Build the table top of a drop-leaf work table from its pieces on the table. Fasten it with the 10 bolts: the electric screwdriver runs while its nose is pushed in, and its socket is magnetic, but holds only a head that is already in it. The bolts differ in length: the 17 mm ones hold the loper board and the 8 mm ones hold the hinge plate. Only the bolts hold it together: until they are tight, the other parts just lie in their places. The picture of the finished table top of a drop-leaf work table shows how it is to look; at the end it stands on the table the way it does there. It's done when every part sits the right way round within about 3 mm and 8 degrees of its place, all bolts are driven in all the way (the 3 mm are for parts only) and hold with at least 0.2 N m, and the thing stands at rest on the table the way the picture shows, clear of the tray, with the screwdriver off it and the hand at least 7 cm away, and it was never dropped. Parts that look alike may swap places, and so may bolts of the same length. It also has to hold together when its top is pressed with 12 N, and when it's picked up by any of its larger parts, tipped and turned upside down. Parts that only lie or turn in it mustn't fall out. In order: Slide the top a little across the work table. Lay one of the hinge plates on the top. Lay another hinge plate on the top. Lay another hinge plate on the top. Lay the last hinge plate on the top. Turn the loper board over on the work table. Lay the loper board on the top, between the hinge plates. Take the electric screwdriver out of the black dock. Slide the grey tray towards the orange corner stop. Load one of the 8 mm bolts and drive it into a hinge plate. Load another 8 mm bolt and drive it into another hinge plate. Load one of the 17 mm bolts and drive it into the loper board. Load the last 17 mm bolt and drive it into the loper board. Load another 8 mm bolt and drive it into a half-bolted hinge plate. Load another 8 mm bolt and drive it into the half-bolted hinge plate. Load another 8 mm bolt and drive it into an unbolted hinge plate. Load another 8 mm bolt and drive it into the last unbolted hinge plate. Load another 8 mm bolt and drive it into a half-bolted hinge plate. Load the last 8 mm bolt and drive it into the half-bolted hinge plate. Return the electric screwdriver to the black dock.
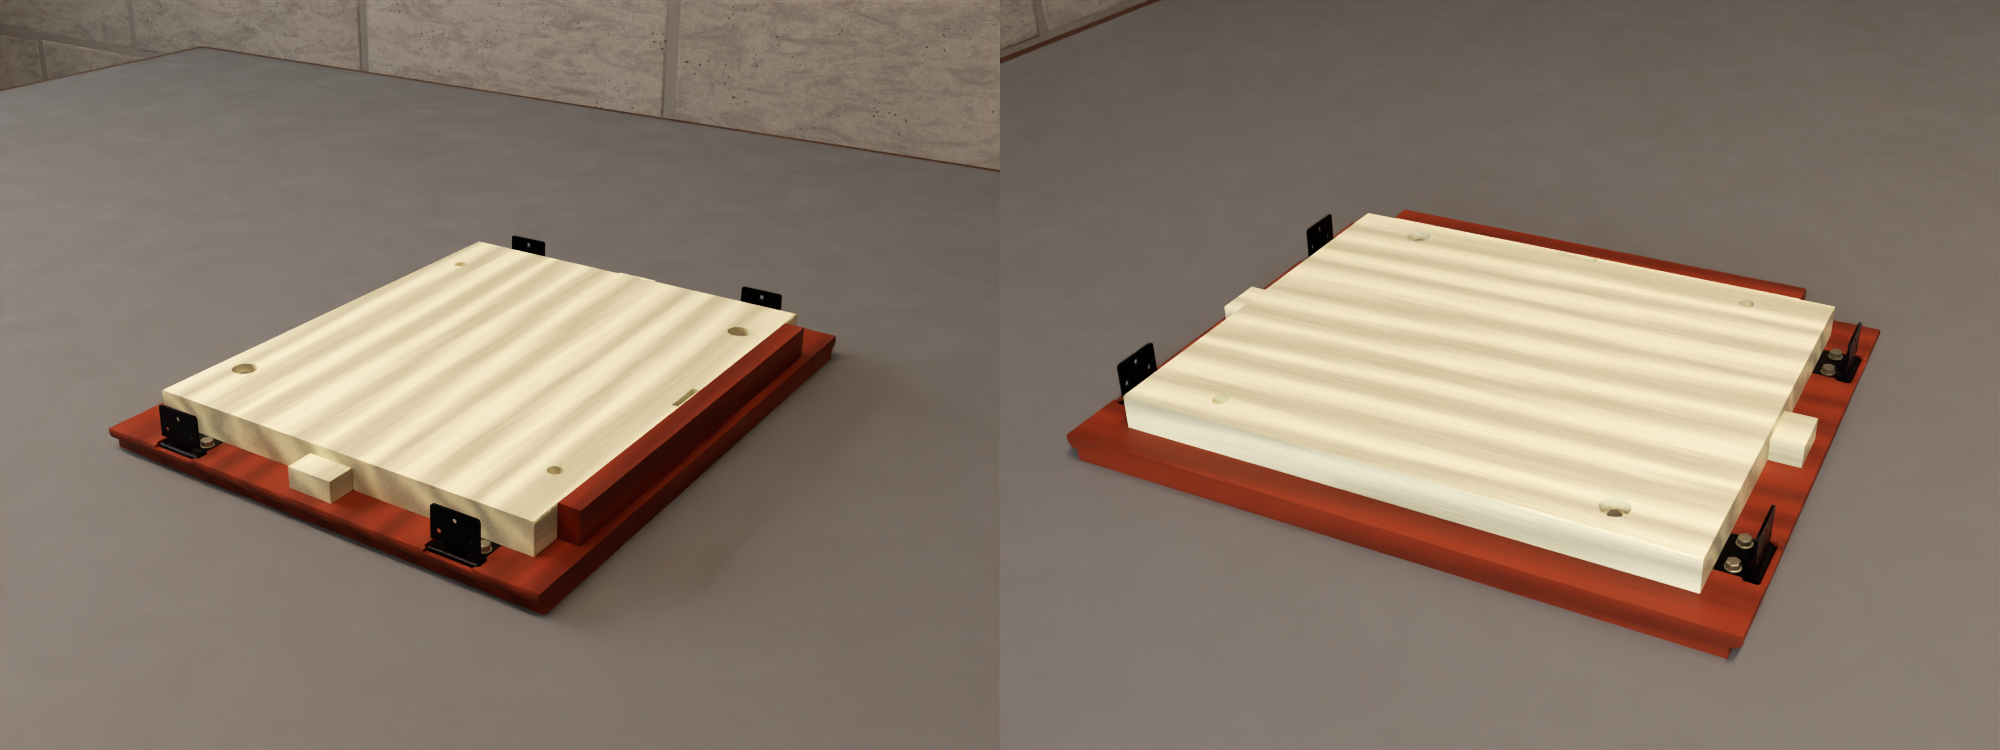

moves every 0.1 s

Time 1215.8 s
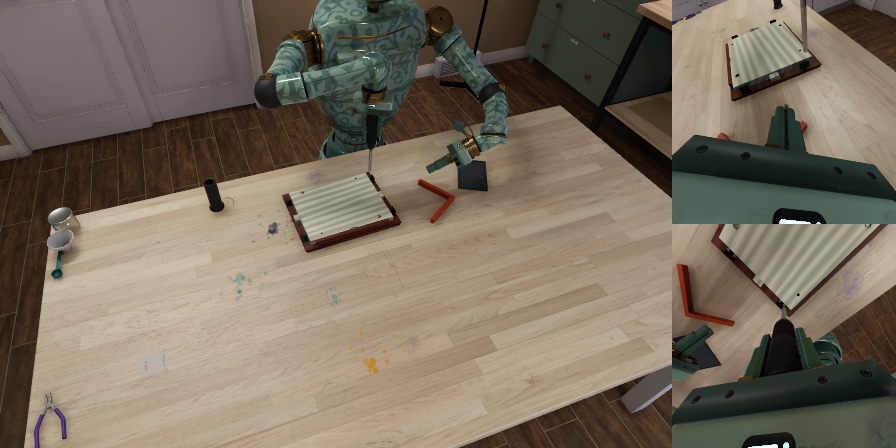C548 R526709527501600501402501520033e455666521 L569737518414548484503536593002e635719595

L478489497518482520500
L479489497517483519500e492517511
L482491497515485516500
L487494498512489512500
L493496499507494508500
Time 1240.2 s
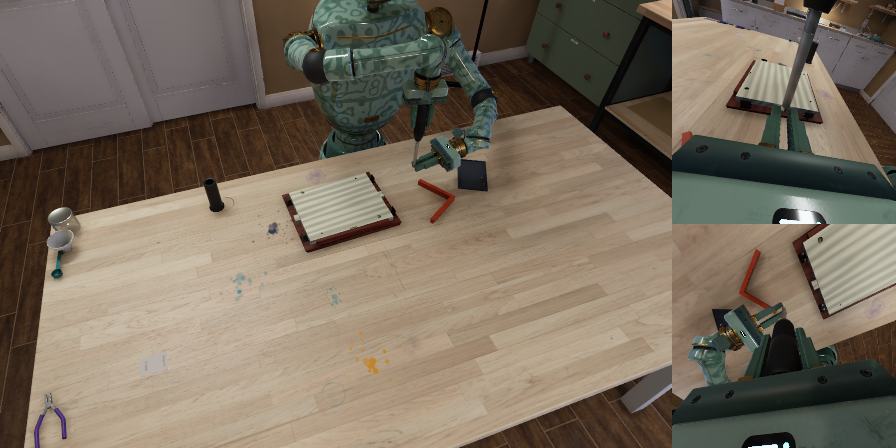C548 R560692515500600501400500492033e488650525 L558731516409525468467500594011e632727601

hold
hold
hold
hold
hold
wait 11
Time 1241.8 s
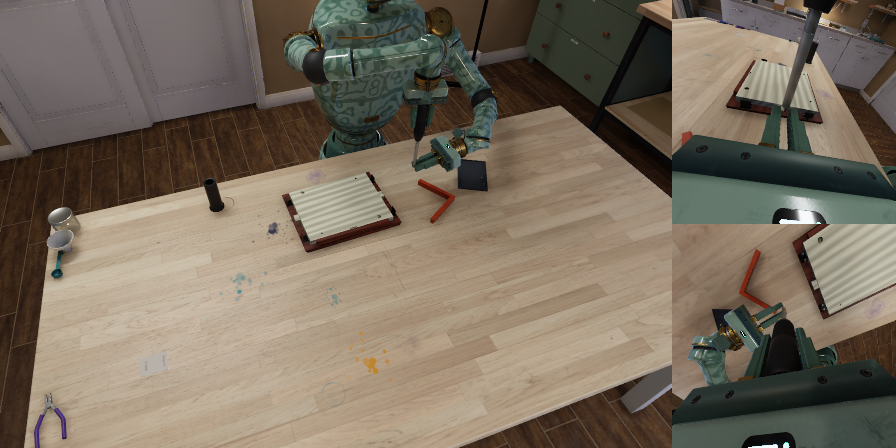C548 R560692515500600501400500492033e488650525 L558731516409525468467500594011e632727601

hold
R500497501 L502499501
R500495501 L505498502
R500491501 L509497504
R499486501 L512497505
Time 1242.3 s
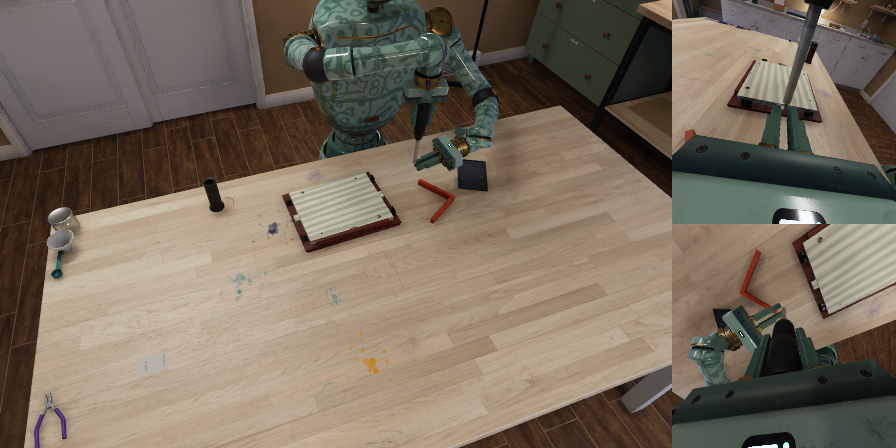C548 R560691515500600501400500492033e489649525 L560730517409525468467500594011e633726602

R496484500500502500500 L514498505500501497500
R491485497500505500500 L514500504500503493500
R481489490500510500500 L520504503499507487500
R470493483500515500500 L530507503499511479500
R463498479500516500500 L537509504500513472500
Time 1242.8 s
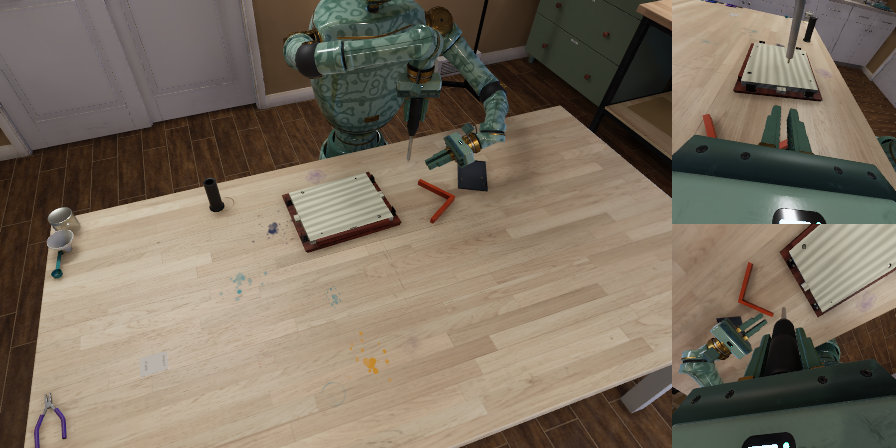C548 R552685511501600501400501506033e482646525 L571732519412542476477506597011e639719600

R459502477500514500500 L541511505501512469500
R457505477500510501500 L546513505501511467500
R458508477 L547513504502510467500
R459509477500501500500 L548513504502508466500
R460510477 L547513504503506466500
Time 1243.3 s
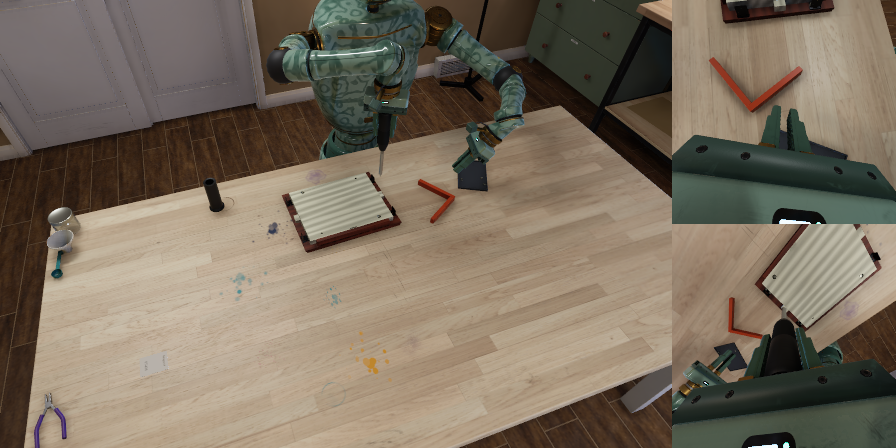C548 R530689498501600501402500521033e463649523 L595739521447585492501510600011e645701593

R459510476 L548513503503505466500
R460510477 L547513503503504467500e498487492
R459510477e474510503 L540511503502502472500
R459510478 L527507502502501480500
R458510477 L515504501501501488500
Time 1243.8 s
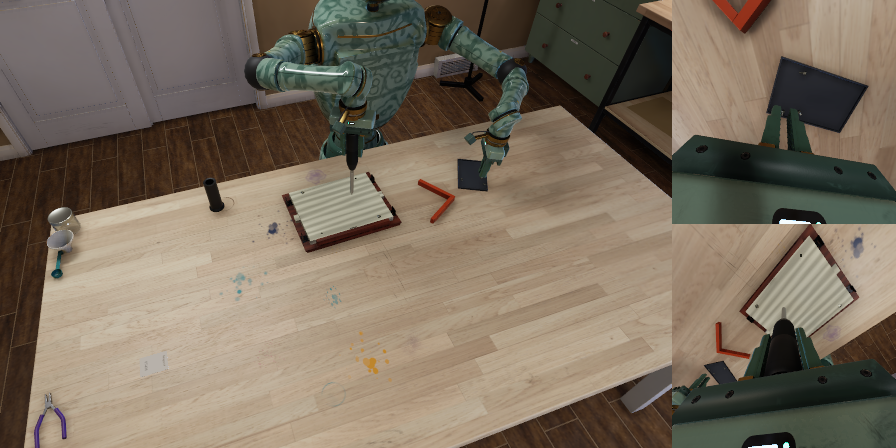C548 R508695485501600501402501521033e448654525 L617745522496600499510502599011e644694590

R459510476 L506502501500500494500
R459510477
R459509478
R459509477
R461510477
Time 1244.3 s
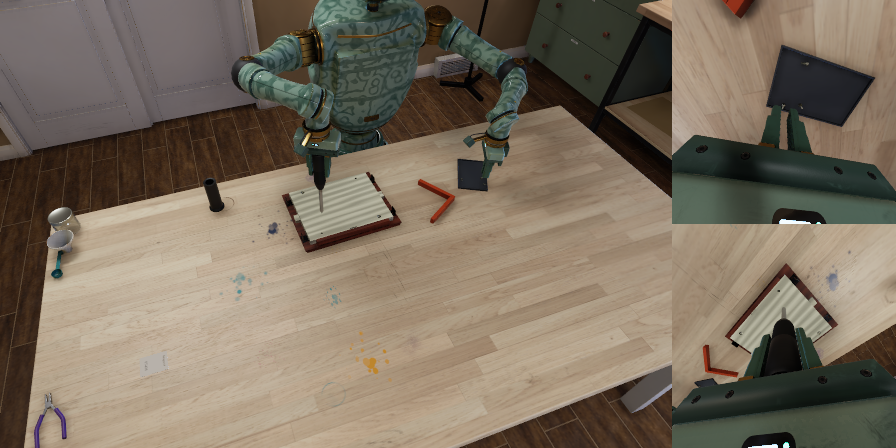C548 R486701472501600501402501521033e439657527 L619746522501600499510501599011e644694590

R467512481
R476514487
R486514493
R494511497
R500506500
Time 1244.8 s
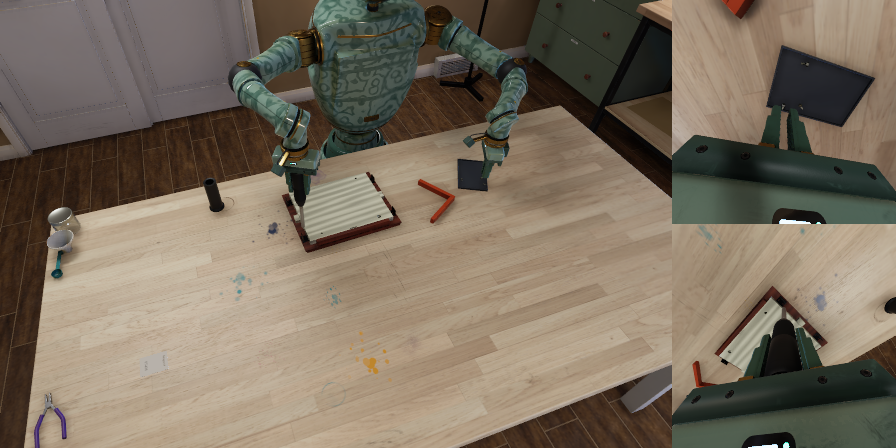C548 R475709465501600501402500521033e437661527 L619746522501600499510501599011e644694590

hold
hold
R500498501
hold
hold
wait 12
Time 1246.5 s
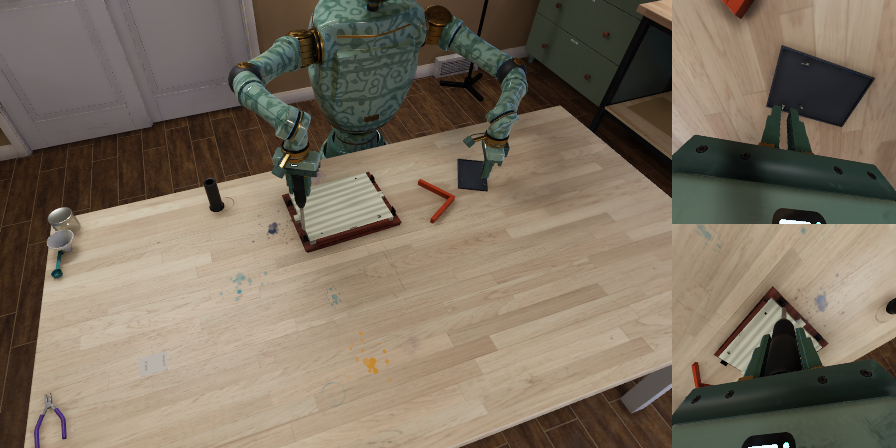C548 R475710465501600501402500521033e437661527 L619746522501600499510501599011e644694590

hold
hold
hold
hold
hold
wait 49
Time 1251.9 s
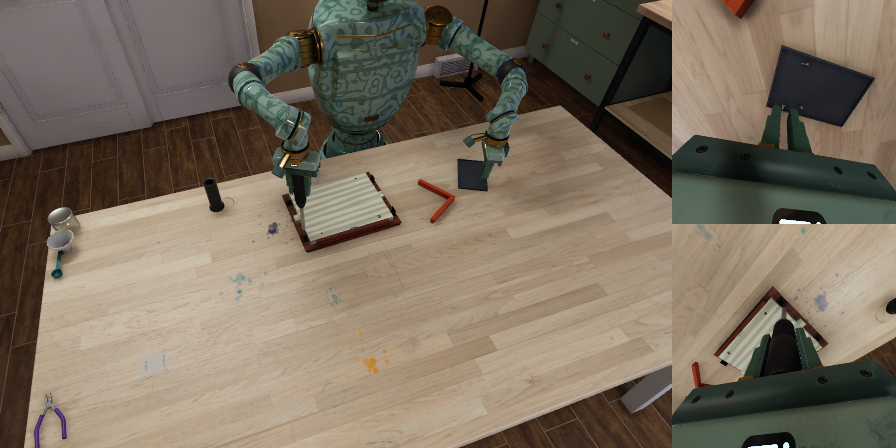C548 R475710465501600501402500521033e437661527 L619746522501600499510501599011e644694590

hold
hold
hold
hold
hold
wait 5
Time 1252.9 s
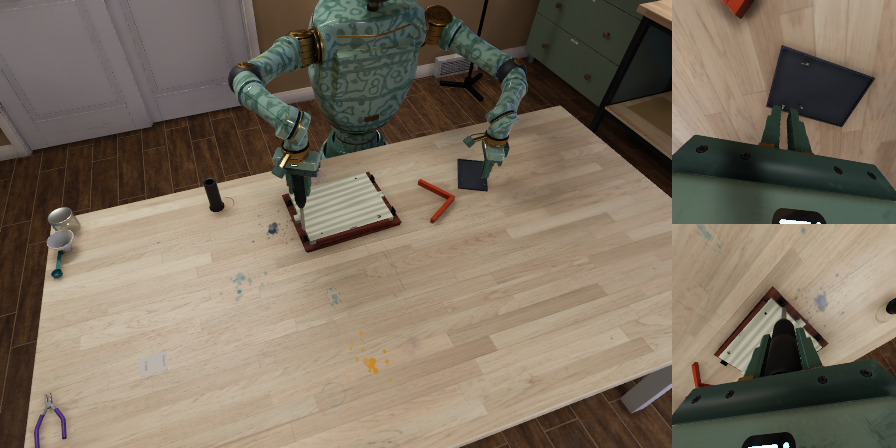C548 R475710465501600501402500521033e437661527 L619746522501600499510501599011e644694590

hold
hold
hold
hold
hold
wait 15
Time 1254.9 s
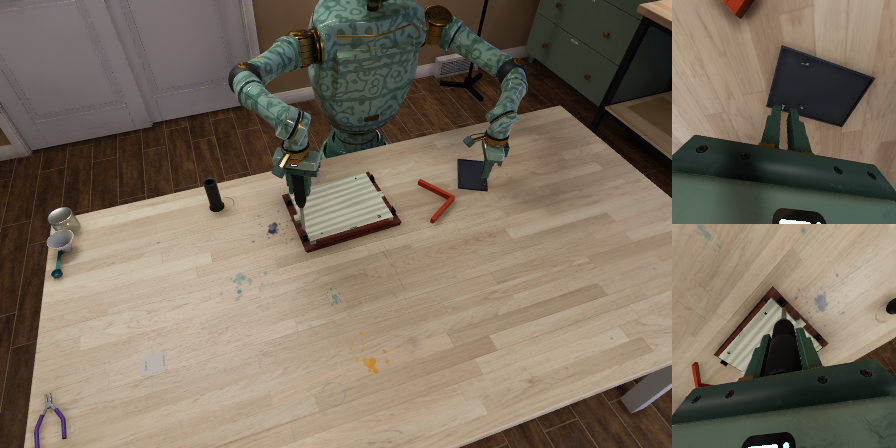C548 R475710465501600501402500521033e437661527 L619746522501600499510501599011e644694590

hold
hold
hold
hold
hold
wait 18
